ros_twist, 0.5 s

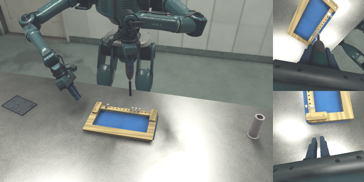R 496 -98 74, 9 53 -84, 98 10 17, 10. L 473 154 261, -1 0 -100, -92 -40 0, 35. Base. Camera 1361 393 832, -77 -18 -61, -23 97 0

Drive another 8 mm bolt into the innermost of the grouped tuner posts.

right_twist: {linear: {x: 0.056, y: -0.215, z: -0.001}, angular: {x: -0.41, y: -0.18, z: 0.50}}
right_gripper: {position: 0.010}
left_twist: {linear: {x: 0.000, y: 0.000, z: 0.000}, angular: {x: 0.00, y: 0.00, z: 0.00}}
left_gripper: {position: 0.001}
cmd_vel: {linear: {x: 0.000, y: 0.000}, angular: {z: 0.000}}
